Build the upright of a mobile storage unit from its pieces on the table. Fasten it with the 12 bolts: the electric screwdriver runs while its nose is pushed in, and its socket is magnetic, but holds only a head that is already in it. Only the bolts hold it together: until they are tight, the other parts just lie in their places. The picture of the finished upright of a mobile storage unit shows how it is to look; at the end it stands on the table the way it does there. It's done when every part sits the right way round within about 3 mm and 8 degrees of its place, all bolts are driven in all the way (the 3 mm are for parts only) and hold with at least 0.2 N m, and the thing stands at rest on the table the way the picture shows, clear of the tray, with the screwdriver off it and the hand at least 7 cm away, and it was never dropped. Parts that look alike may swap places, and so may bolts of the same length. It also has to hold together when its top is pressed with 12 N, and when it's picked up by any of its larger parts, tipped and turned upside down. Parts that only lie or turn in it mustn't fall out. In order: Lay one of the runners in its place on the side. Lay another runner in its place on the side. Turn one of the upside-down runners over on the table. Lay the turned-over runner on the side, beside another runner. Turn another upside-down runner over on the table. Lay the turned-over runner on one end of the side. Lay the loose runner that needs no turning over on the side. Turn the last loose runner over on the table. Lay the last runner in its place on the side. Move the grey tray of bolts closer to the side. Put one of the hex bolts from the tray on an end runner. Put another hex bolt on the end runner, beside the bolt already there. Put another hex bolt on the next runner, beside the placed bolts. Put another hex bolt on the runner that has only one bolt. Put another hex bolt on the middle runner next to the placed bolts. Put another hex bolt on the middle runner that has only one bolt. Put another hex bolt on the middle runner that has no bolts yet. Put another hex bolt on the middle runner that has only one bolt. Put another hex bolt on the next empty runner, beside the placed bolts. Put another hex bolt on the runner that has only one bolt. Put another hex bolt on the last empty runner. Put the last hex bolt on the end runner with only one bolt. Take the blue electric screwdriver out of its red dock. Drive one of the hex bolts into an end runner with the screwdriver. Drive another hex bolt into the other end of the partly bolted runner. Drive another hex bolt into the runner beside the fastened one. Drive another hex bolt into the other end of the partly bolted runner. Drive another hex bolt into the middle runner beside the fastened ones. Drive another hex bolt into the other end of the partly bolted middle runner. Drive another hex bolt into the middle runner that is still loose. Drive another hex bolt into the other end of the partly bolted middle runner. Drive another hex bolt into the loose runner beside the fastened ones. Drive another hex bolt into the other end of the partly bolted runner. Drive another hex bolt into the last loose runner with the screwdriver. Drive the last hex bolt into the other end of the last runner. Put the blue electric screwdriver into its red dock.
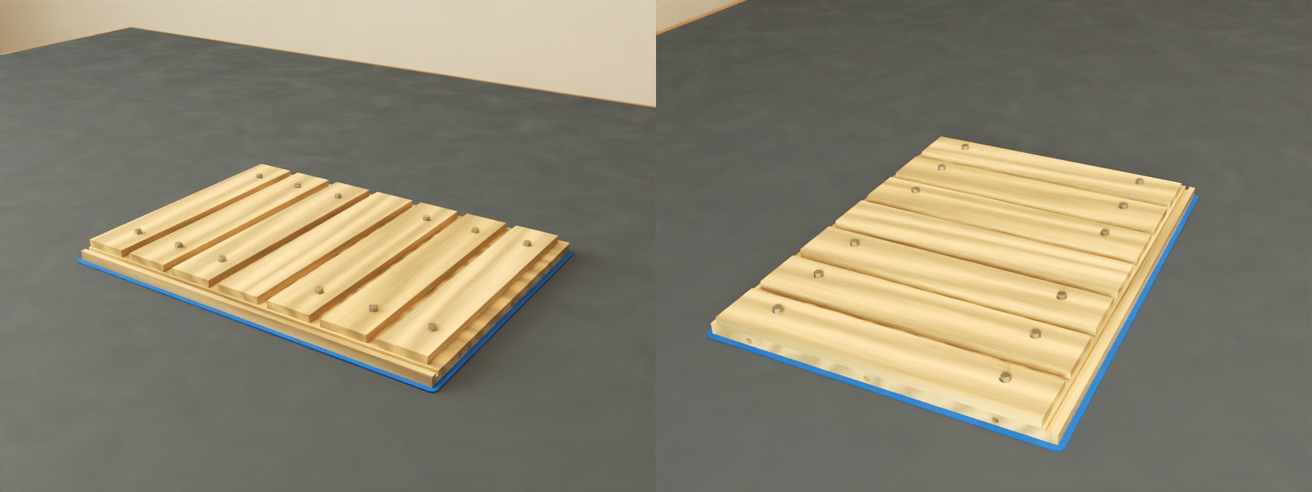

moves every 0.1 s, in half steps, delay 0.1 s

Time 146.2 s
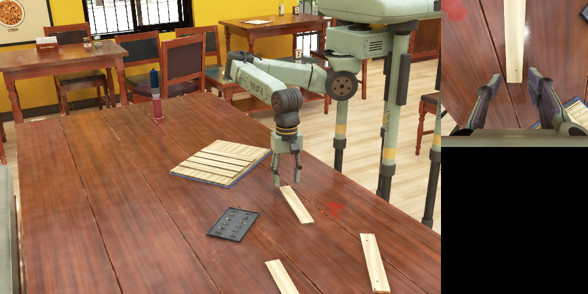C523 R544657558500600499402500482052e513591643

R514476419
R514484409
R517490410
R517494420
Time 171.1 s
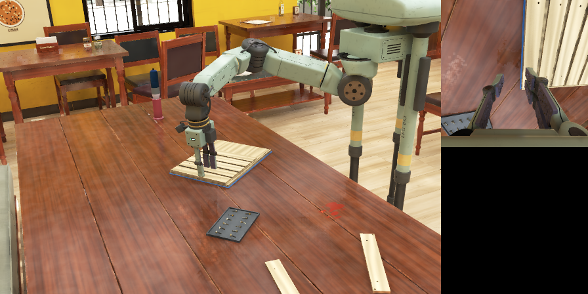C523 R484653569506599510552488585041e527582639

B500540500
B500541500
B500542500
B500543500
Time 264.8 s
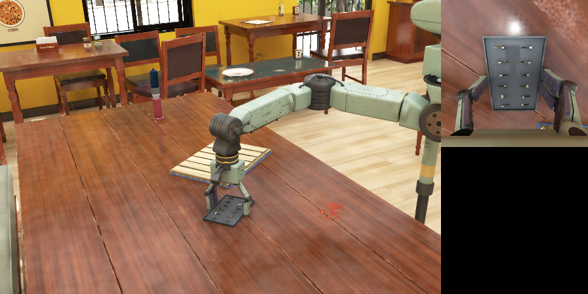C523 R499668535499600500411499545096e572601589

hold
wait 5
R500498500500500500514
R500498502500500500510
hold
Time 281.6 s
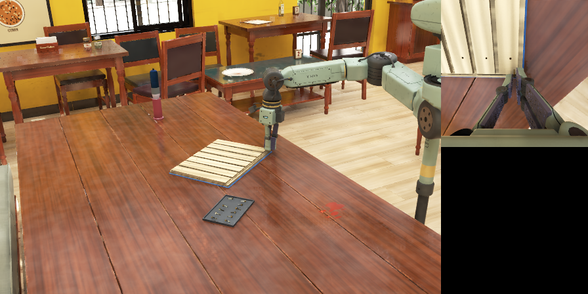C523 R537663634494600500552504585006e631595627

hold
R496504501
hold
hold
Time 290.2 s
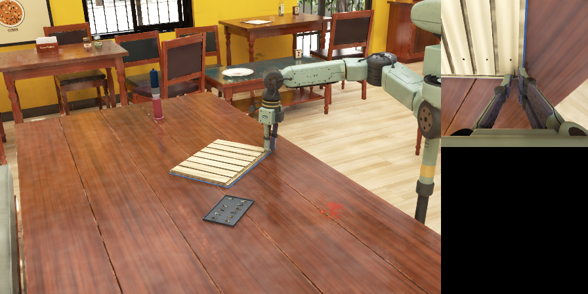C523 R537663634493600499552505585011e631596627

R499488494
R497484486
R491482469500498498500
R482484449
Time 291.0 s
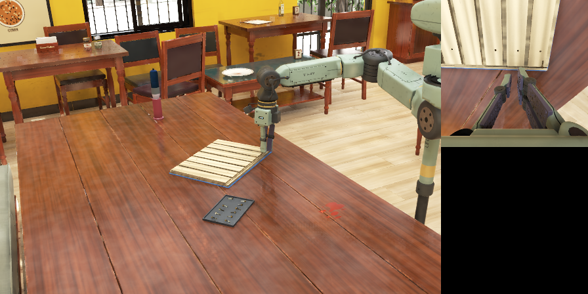C523 R531659615495600499550503586011e623591624

R474498401500498498500e454500486
R472498402499496496500
R472500406
R474500403498498498500
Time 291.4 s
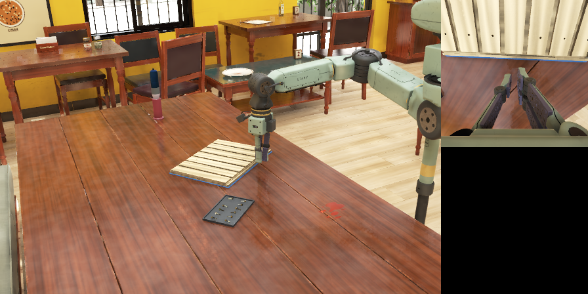C523 R526658597497600499549502587011e615591621

R474498403500498498500
R472498402499498496500
R472498402499498496500
R472500402500498498500
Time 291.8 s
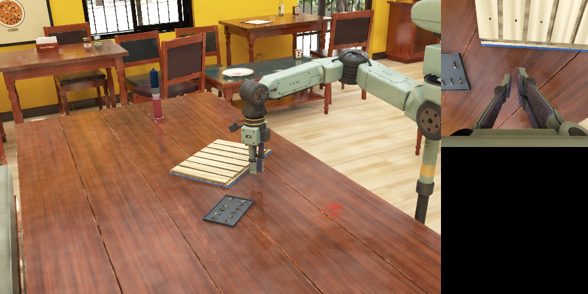C523 R520658575500600498548502588011e602590615

R472500404500498498500
R474502405500496498500
R476500403498496498500
R474500405498498498500
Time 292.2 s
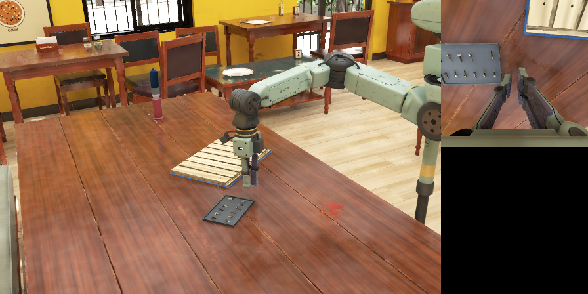C523 R513658551502600498546500589011e585590602

R476502411500498498500
R478506419500498498500
R483510436
R488510458
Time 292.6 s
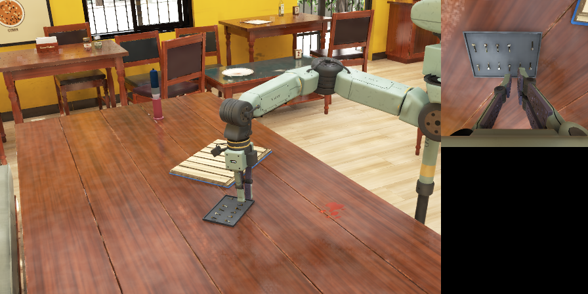C523 R508659532504600498545500590011e575591590

R493510477500498500500
R496508491
hold
hold
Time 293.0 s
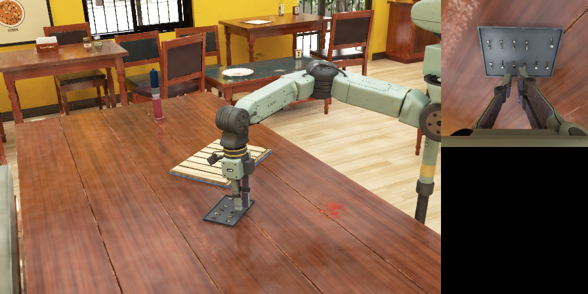C523 R507661528504600498544500590011e573592588

hold
hold
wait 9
R493502504
R485506507
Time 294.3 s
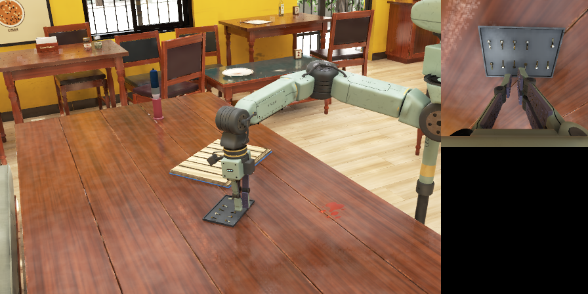C523 R506661528504600498544500590011e572592588

R478510511
R474512514
R480514511
R491514504
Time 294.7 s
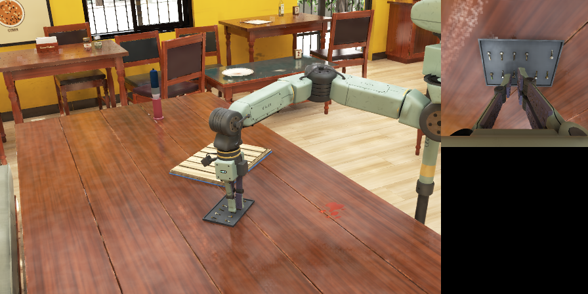C523 R502664530505600498544500590011e571594586

R496512501
R498510502
R500508500
R500506500
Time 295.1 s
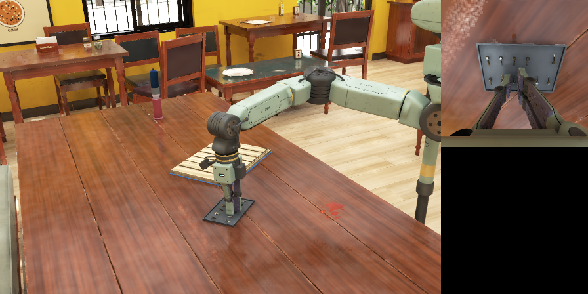C523 R501666531504600498544500590012e571595586

hold
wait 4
R500504500498500498489
hold
hold
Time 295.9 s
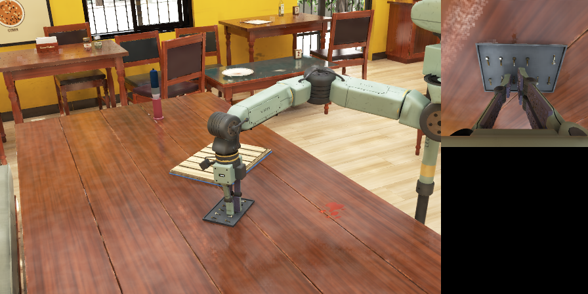C523 R501666531504600498544500590011e571595586

R500504498500500500500
hold
hold
hold
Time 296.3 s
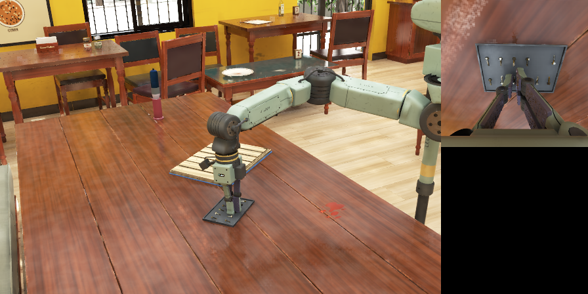C523 R501666531504600498544500590006e571596586

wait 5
R502502500
R502496498
R500484502
R502470508
R507468523500502500500
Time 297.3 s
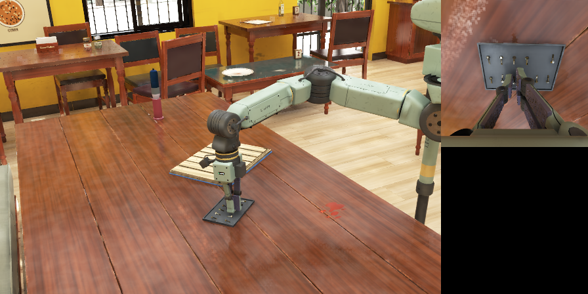C523 R501662531504600497544500590006e571594586

R515474546502502502500
R522484569502502502500
R525492584502502502500
R529496594503502503500
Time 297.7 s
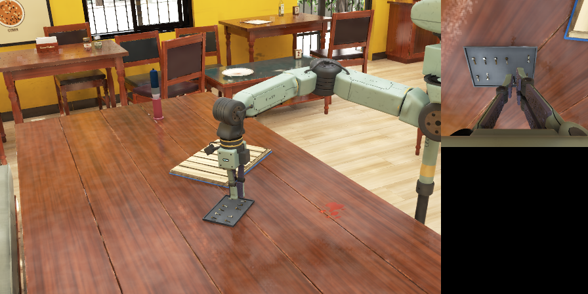C523 R506658545503600499545500589006e579590596

R530498596503502503500
R530498596502502502500e555500553
R528500596504504501500
R528500594
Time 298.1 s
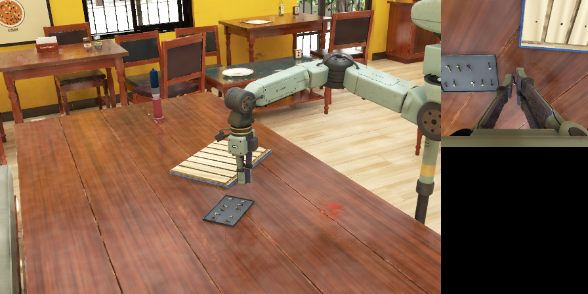C523 R512658566500600501547499588006e592589608

R528498594505502503500
R528498594
R529498594503502503500
R529500594503504503500
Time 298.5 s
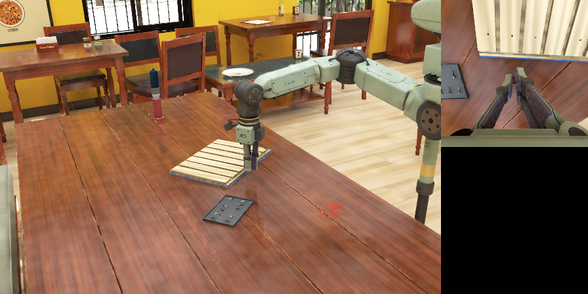C523 R518658587498600503548498587006e604589616

R530502596505504503500
R528502596504502501500
R528500596504502501500
R530498596503504503500
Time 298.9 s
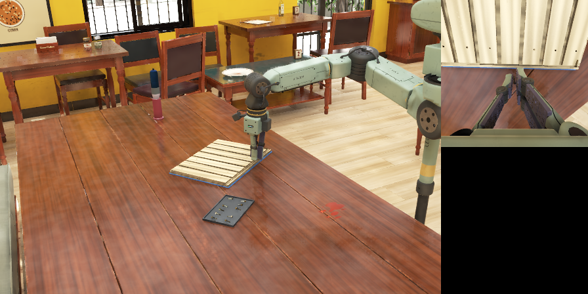C523 R525658608496600506550497586006e616589621

R530500596503504503500
R525504584505502503500
R522508571
R515510548502502502500
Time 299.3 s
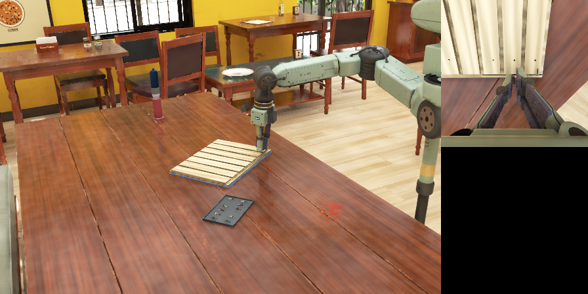C523 R530658625494599508552496585006e623589624

R508510527
R502508510
hold
hold
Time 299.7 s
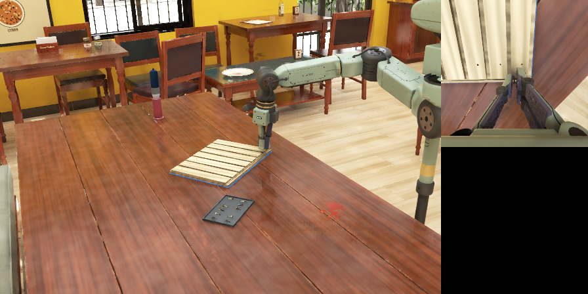C523 R532660630494599509553496585006e626591625

R500500500
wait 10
R500506500
R500510502
R500512502
R498508500
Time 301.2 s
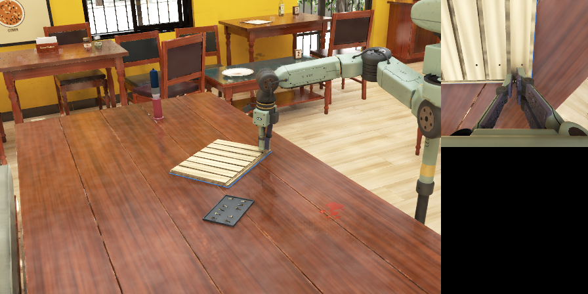C523 R532662630494599509553496585006e625591625

R498506500
R498504500
R498502500
R498502500
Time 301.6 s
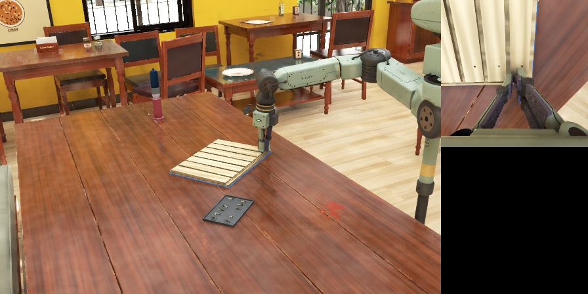C523 R531663631494599509553496585006e625592625

R498502502
hold
R496502501
R496502501
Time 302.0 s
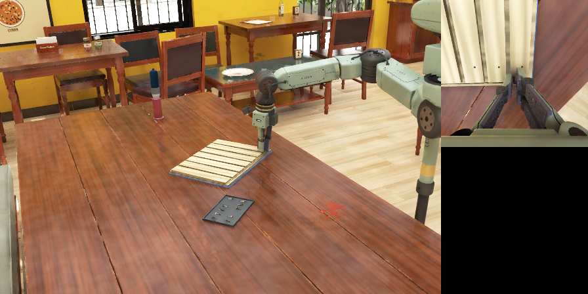C523 R531663631494599509553496585006e625592625

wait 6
R498500500
R498500500500500502515
R498500500500500502505
hold
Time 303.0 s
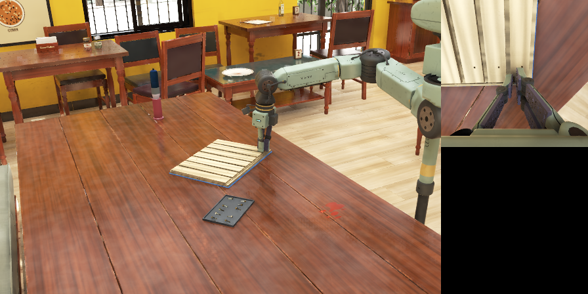C523 R531663631494599509553496585008e625592625

hold
hold
hold
hold
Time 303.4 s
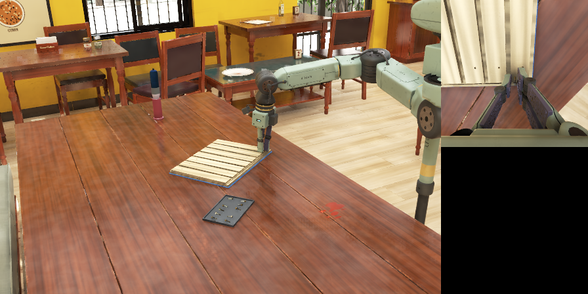C523 R531663631493599509553496585011e625592625

hold
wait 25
R502498500
R502496498
R499490496
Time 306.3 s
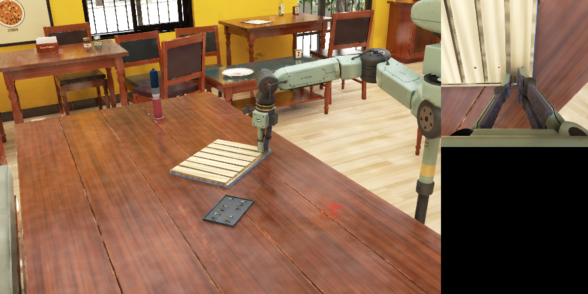C523 R531662631493599509553496585011e625592625

R498486492
R495484477500498498500
R493484459
R488488437498500498500
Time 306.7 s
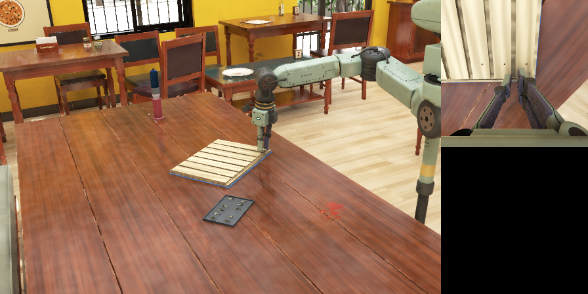C523 R530659626494599509552496585011e624590624

R484494420495500497500
R480500410e465502490
R479502406497500497500
R481502408495500497500
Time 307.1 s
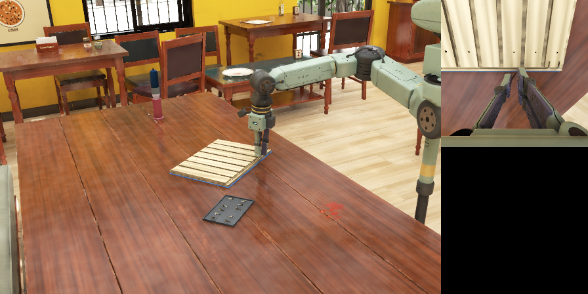C523 R526659607496600507552497585011e617589622

R483502405495498497500
R481500406495498497500
R481498406497500497500
R481496406497500497500
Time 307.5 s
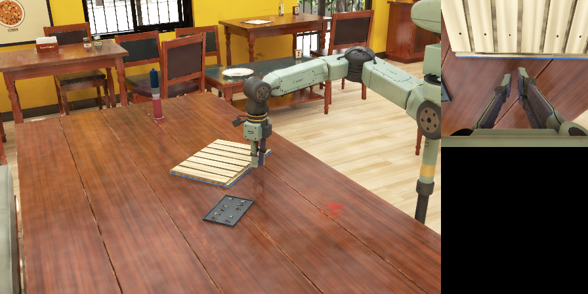C523 R522659586498600504552498586011e607588617

R482496404495498497500
R483496405495500497500
R480498404495500497500
R479498406495500497500
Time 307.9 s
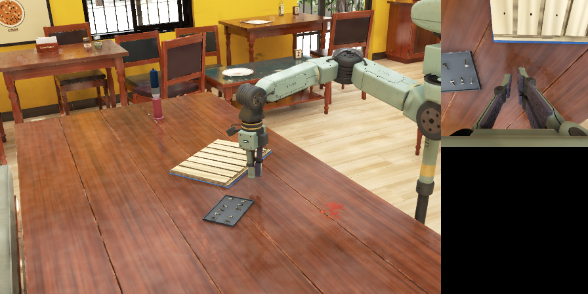C523 R518658565501600501551499586011e595588610

R479500406495498497500
R480504410497498497500
R483508416497500497500
R486510429
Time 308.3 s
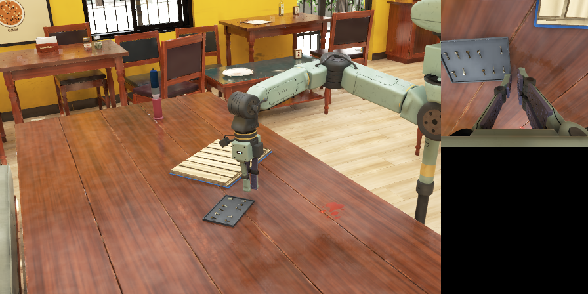C523 R513659545504600499550499586011e583589600

R491510451498500498500
R494508473
R497508488
hold
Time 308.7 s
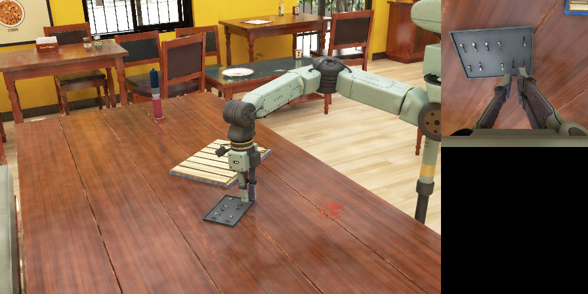C523 R512661538505600498551500586011e579591596

R500502500
hold
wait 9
R498500500
R491504506
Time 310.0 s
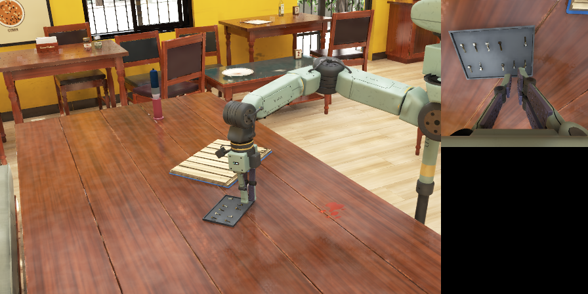C523 R512661538504600498550500586011e579591596

R484508510
R476510514
R476512514
R486514509
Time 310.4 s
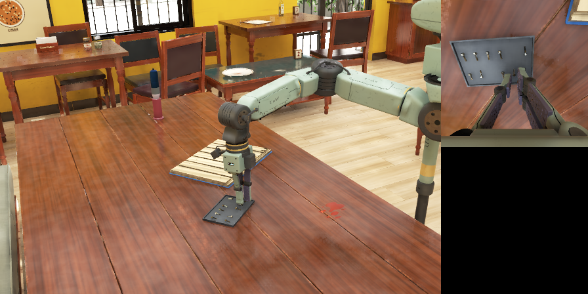C523 R507663541505600497550500586011e578593595

R495514503
R498512500
R500510500
R500508500
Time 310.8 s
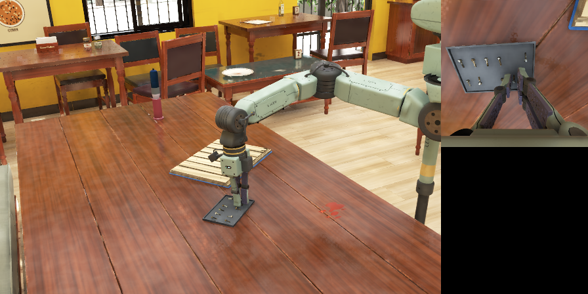C523 R507666541505600498550500586011e577594595

hold
hold
R500504500498500500500
hold
hold
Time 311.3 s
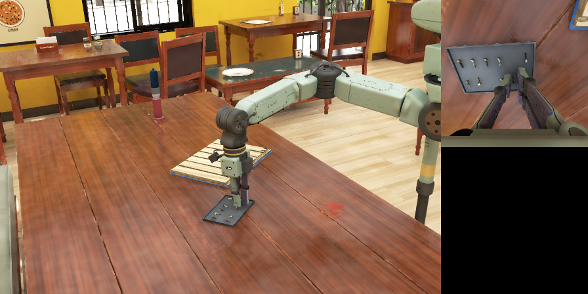C523 R507666541504600497550500586011e577594595

R500506498500500500489
hold
hold
R500504498
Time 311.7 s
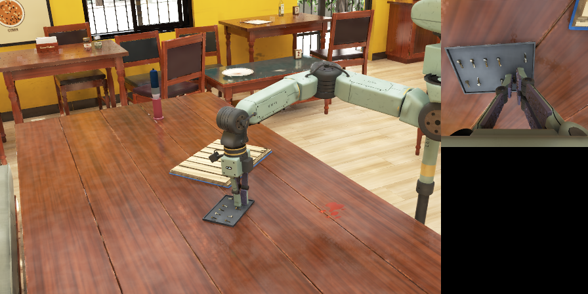C523 R507666541504600498551500586007e577594595

hold
hold
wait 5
R500498498
R500492498
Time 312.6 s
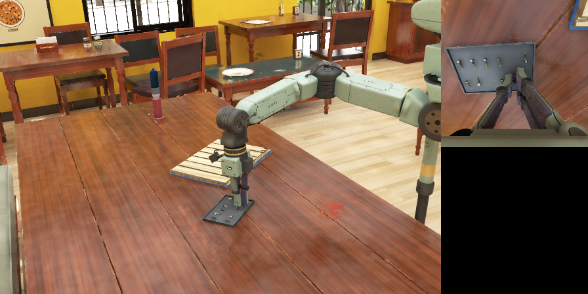C523 R507666541504600497550500586006e577594595

R501478506
R504466516
R510466537502500502500
R518476562
